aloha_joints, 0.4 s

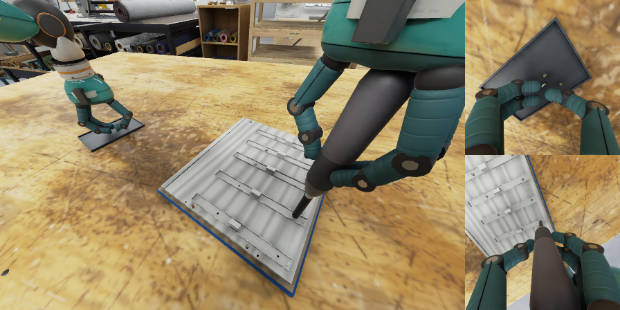R joints 100 43 -89 120 -87 76 45, 322 -49 160, -5 -3 -100, -62 -78 6, 21, tips 0 -18 143, 12 21 146, -12 18 146. L joints 46 71 -52 83 -102 73 -42, 451 441 11, 0 0 -100, 45 -89 0, 6, tips 0 12 129, 12 -11 130, -12 -11 130. Torso joints 480. Base. Head 15 45. Camera 187 21 277, 68 18 -71, 26 -97 0
[0.798, 1.233, -0.906, 1.453, -1.773, 1.268, -0.735, 0.05, 0.000, 0.012, 0.129, 0.012, -0.011, 0.130, -0.012, -0.011, 0.130, 1.752, 0.750, -1.549, 2.098, -1.514, 1.322, 0.791, 0.16, 0.000, -0.018, 0.143, 0.012, 0.021, 0.146, -0.012, 0.018, 0.146, 0.480, 0.000, 0.000, 0.000, 0.263, 0.786]

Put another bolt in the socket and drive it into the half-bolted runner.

[0.793, 1.214, -0.916, 1.430, -1.782, 1.253, -0.778, 0.04, 0.000, 0.011, 0.129, 0.012, -0.011, 0.130, -0.012, -0.011, 0.131, 1.855, 0.769, -1.450, 2.047, -1.352, 1.409, 0.799, 0.04, 0.000, 0.004, 0.132, 0.012, -0.002, 0.136, -0.012, 0.004, 0.141, 0.480, 0.000, 0.000, 0.000, 0.261, 0.785]
